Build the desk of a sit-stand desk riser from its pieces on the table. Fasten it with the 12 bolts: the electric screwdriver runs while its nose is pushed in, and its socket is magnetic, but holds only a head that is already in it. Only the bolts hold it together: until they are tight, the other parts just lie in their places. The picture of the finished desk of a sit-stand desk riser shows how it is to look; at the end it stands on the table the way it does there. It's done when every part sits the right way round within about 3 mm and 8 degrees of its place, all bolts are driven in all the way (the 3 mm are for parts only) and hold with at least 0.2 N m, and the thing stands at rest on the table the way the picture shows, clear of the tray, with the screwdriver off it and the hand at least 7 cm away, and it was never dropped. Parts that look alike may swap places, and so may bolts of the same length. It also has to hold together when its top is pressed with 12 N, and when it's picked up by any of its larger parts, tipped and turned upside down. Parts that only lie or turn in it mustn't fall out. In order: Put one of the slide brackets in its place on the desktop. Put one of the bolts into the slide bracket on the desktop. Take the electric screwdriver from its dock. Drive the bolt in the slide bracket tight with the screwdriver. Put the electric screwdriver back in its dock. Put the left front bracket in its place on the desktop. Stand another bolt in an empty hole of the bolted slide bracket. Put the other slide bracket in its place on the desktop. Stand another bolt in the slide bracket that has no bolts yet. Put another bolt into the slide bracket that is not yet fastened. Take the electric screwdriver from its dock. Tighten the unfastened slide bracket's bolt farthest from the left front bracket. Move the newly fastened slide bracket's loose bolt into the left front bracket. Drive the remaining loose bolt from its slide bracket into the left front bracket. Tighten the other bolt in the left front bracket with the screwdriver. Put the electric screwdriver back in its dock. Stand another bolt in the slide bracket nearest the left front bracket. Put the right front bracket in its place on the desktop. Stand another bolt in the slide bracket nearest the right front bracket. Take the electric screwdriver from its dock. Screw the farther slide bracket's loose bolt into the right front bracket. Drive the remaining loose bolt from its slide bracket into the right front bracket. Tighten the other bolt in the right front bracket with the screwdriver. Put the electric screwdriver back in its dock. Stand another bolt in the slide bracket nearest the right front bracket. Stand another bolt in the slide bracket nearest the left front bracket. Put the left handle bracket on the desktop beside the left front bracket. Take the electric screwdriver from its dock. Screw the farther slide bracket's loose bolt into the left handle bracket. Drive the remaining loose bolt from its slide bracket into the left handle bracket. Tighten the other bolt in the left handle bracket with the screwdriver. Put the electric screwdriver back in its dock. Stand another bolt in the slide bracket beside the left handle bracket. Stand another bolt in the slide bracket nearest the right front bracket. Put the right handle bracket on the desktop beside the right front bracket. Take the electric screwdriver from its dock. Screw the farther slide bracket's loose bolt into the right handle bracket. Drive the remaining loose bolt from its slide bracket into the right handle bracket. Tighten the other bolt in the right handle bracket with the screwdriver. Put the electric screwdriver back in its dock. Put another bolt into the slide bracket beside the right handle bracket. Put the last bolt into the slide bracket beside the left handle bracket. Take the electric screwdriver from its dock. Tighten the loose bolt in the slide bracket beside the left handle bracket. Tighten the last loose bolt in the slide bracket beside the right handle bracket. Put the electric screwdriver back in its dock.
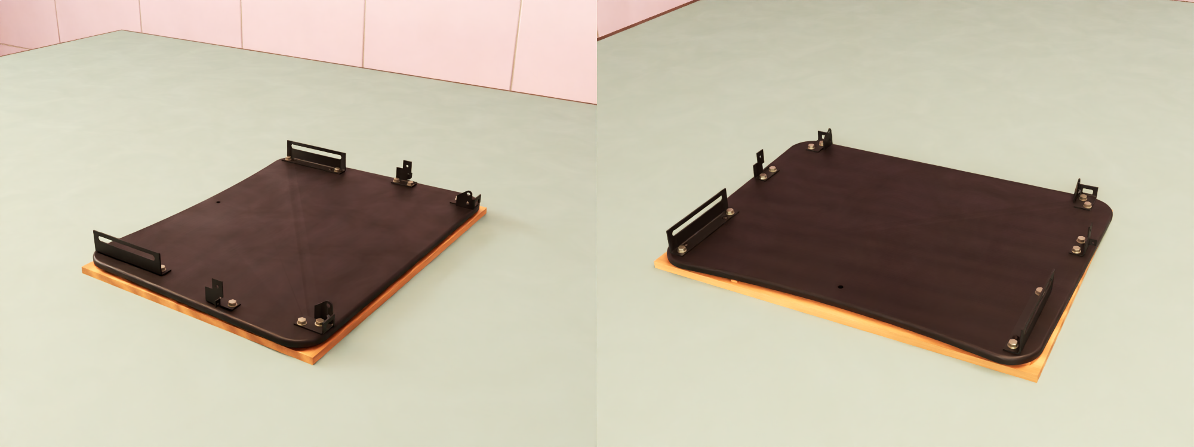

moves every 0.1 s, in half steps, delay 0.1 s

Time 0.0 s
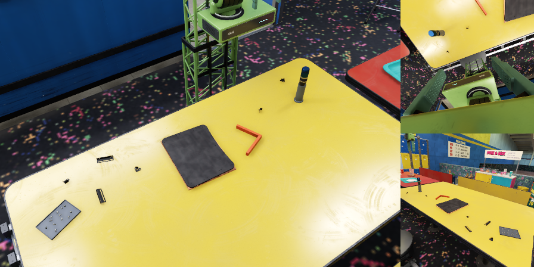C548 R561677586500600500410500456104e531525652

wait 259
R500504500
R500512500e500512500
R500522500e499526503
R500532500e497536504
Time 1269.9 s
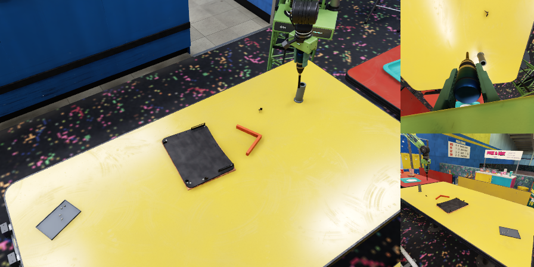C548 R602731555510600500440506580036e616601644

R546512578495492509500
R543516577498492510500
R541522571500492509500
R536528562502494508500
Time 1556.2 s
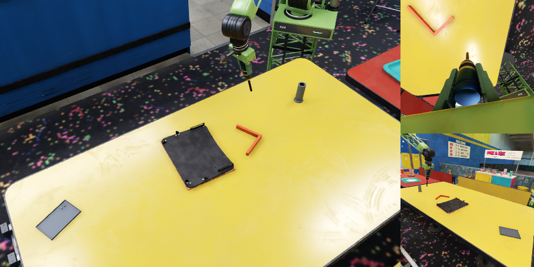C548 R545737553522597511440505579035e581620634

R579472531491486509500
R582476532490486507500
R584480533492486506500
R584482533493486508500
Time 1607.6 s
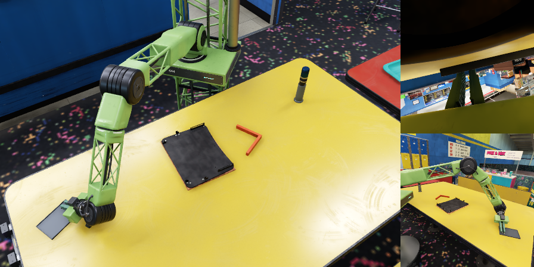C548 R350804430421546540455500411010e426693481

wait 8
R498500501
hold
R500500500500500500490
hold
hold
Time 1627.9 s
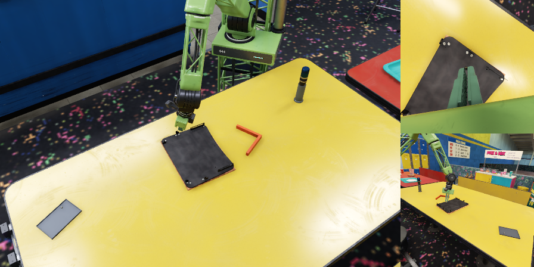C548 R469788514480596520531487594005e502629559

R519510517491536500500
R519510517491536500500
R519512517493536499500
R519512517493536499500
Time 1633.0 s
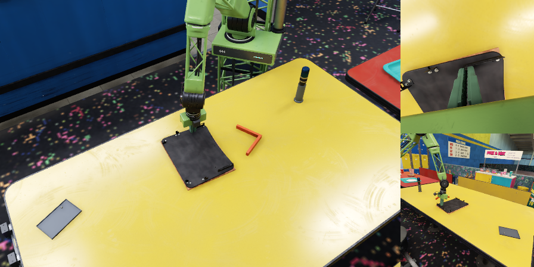C548 R481804525493599515590500543005e500634555

hold
R503502501
hold
hold
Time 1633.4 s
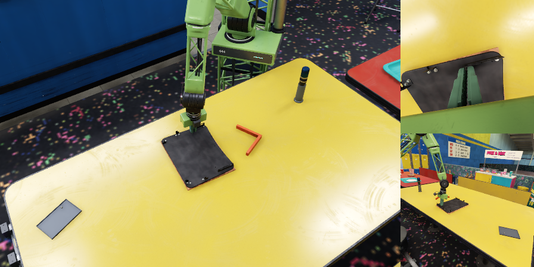C548 R481804525493599515590500543005e500634555

R497500499
R497502499
hold
hold
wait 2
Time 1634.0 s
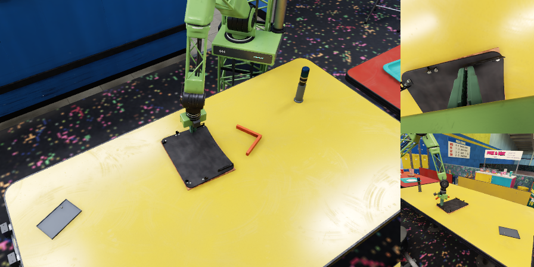C548 R481804525493599515590500543005e500634555

R502504499
hold
R501504502
R500500500
R501498497
hold
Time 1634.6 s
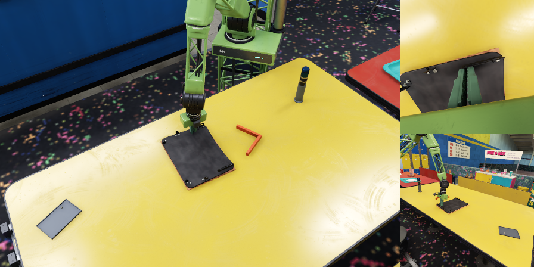C548 R481804525493599515590500543005e500634555

hold
hold
hold
hold
hold
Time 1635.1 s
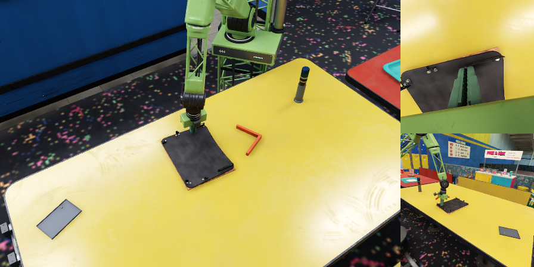C548 R481804524493599515590500543005e500634555

hold
hold
R500502500
hold
R498502501
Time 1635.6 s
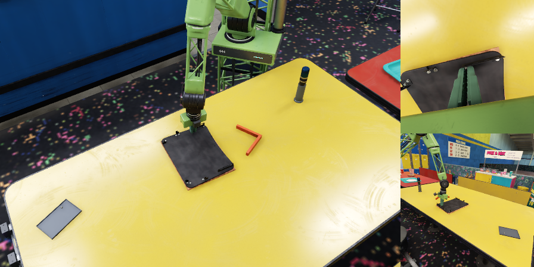C548 R481804524493599515590500543005e500634555

hold
R500502500
R502502499
hold
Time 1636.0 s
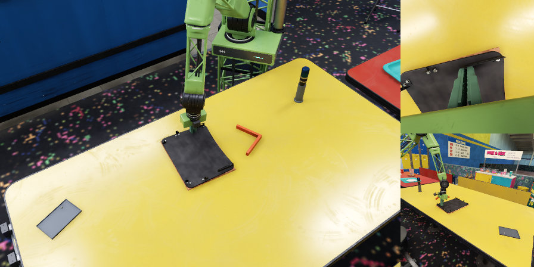C548 R481805524493599515590500543005e499634554

hold
R500502500
hold
hold
hold
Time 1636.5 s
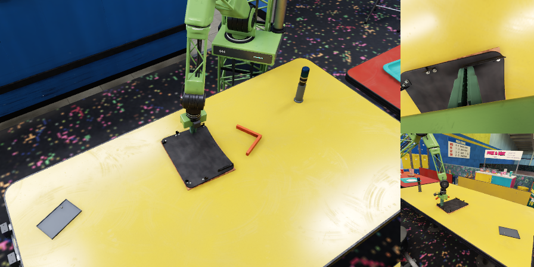C548 R481805524493599515590500543005e500635554

R500502500
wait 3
R500502500
hold
R501504502
hold
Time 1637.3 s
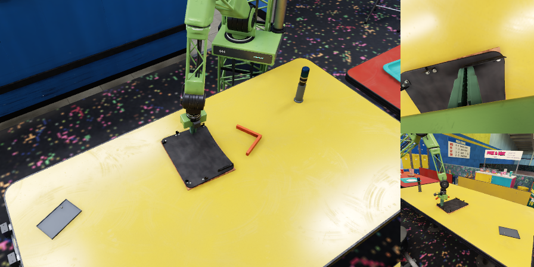C548 R481805524493599515590500543005e499635554

R500500500
R498502501
hold
hold
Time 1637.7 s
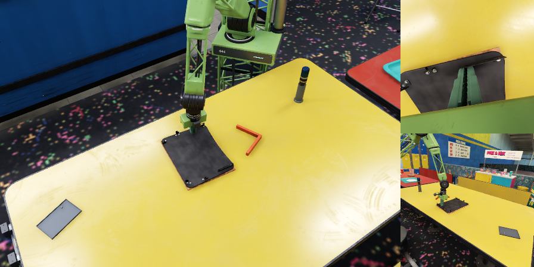C548 R481805524493599515590500543005e499635554

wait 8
R498500501
hold
hold
hold
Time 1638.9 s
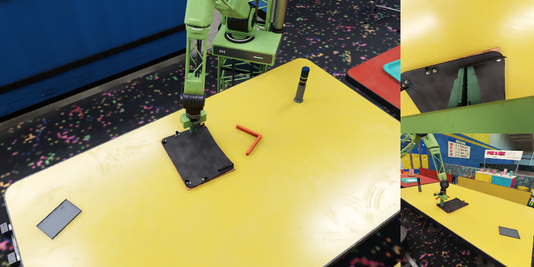C548 R481805524493599515590500543005e499635554

R500502500498498501514
R500502500498498501504
R500500500500500500500
hold
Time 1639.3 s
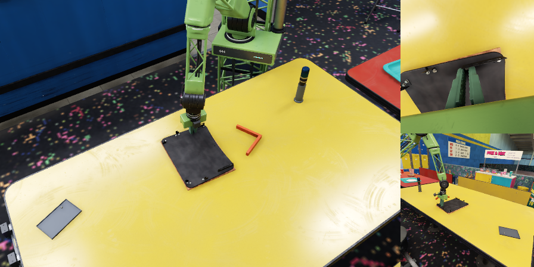C548 R481805524493599514590500544010e499635554

hold
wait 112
R498494501
R498480501
R500460500
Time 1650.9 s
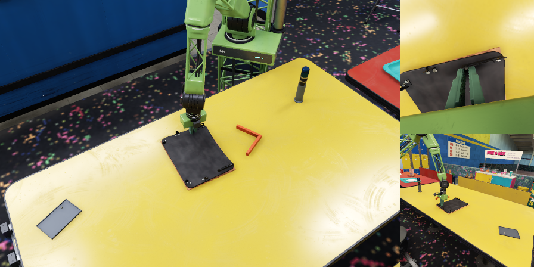C548 R481805524493599514590500544010e499634555

R499444498
R499436498
R499432498
R502440499
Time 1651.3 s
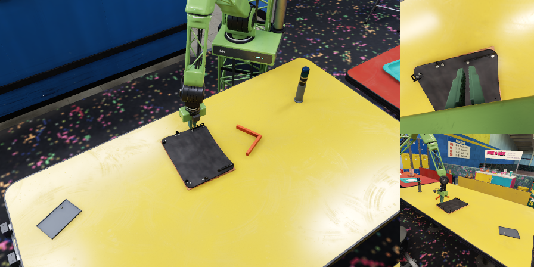C548 R481794524493599514590500544010e502626561

R503454501
R502474499
R500488500
hold
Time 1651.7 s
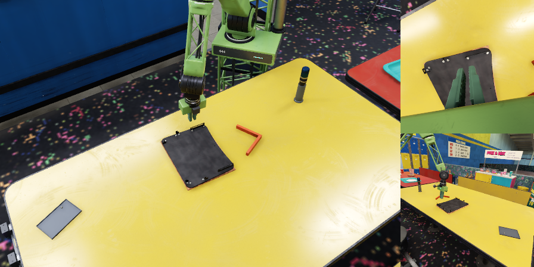C548 R481783524493599514590500544010e504619567

hold
hold
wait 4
B502498500
B507494500
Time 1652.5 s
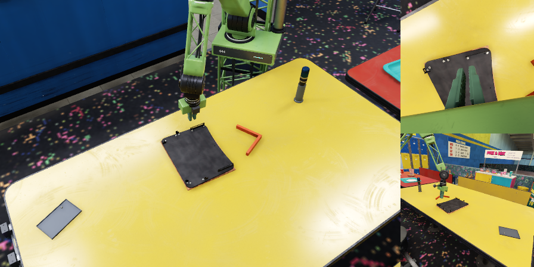C548 R481783524493599514590500544010e504619567

B515488500
B524481500
B531475500
B536470500
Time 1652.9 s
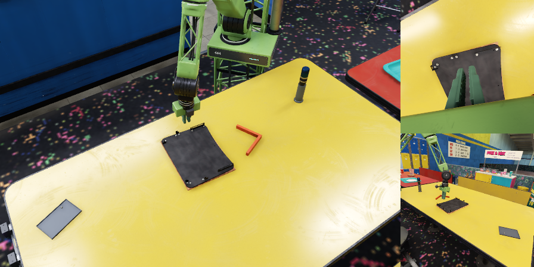C548 R473783519493599514590500544010e498619563

B541467500
B546463500
B550460500
B553458500
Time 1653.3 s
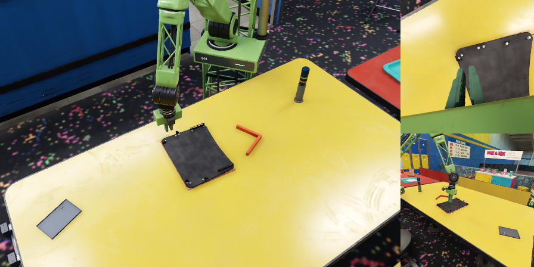C548 R453783506493599514590500544010e479619552

B553457500
B553457500
B552458500
B550460500
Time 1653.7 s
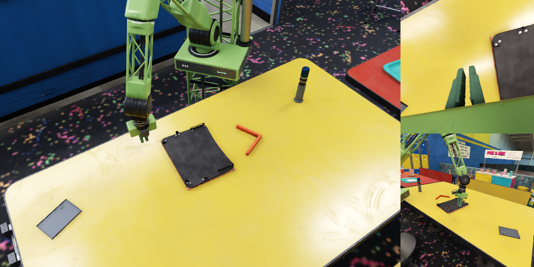C548 R427783490493599514590500544010e454619536

B547463500
B542466500
B537470500
B531475500
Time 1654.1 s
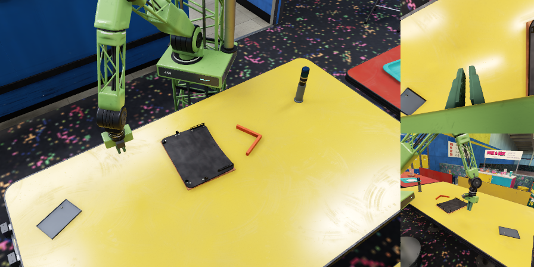C548 R406783477493599514590500544010e431619522

B524480500
B517486500
B510493500
hold
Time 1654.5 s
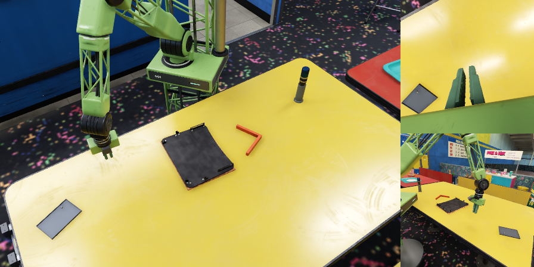C548 R395783470493599514590500544010e419619514

hold
hold
hold
hold
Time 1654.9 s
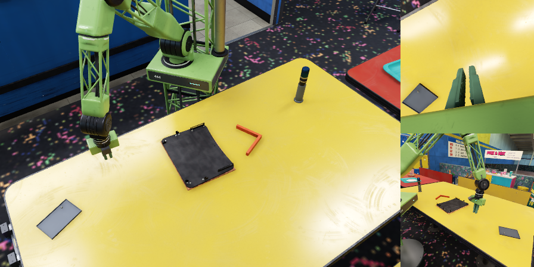C548 R395783470493599514590500544010e419619514

hold
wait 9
R498498496500496500500
R496496495502488499504
R491496491504480500500
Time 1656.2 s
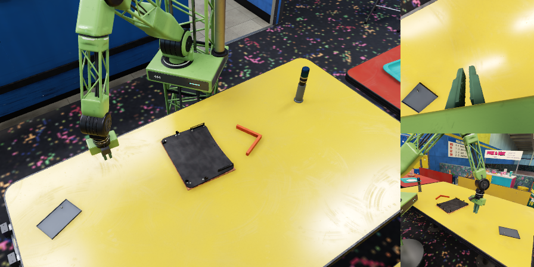C548 R395783470493599514589500546010e419619514

R488496488506472499500
R484496485508466498500
R482494486510464497500
R484496485510464497500
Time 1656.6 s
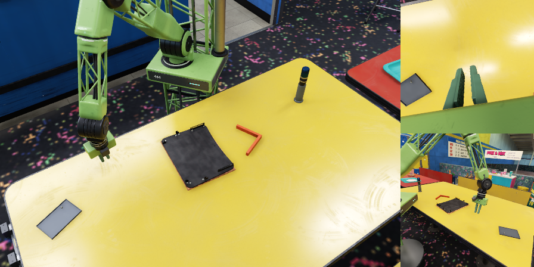C548 R392782467491598517577496564014e418620512

R484496485510464497500
R484498485510464497500
R484498485512464497504
R484498485512464497500
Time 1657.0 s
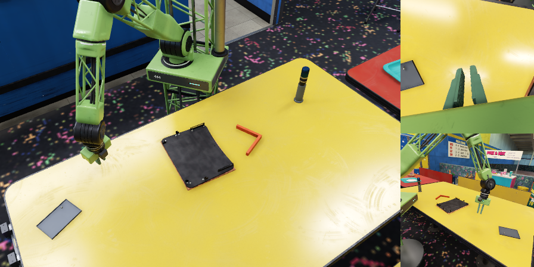C548 R389781464488597522556489582014e418623510

R485500483512464497500
R485500483512464497500
R483500484512464497500
R484498485513464496500
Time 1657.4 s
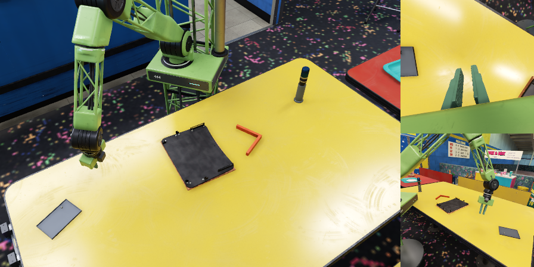C548 R386781461484595526532480593018e418626507

R483500484513464496500
R483502484513466496500
R483502484513466496504
R484502485515466495500
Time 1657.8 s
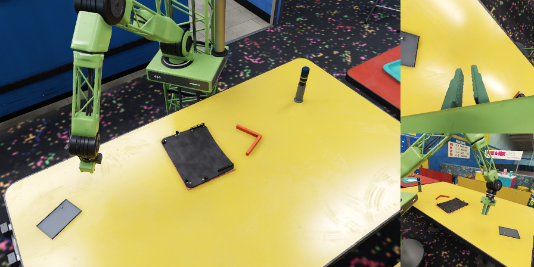C548 R382781458480593531505469595018e417629504

R484502485515466495500
R483504484517466494500
R483504484517466494500
R483504484517466494500
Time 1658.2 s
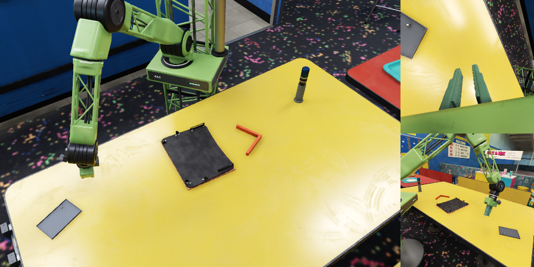C548 R378782454475590536480458589022e417634500

R483504484517468494500
R483508484519468493500
R484506485519468493504
R484504485518468491500
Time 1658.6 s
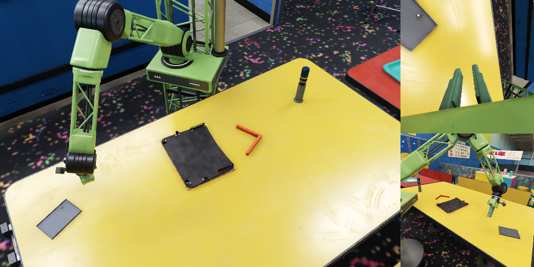C548 R375783451471586542456449574022e417639495

R483506484518468491500
R481508484519470493500
R482508486521470492500
R481510484523470491500
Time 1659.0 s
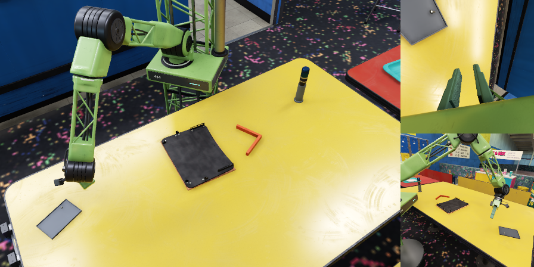C548 R371784448466582546438443554026e416645491

R482508482522470490500
R482508482522470490500
R483510484523470491500
R483510484523472491500
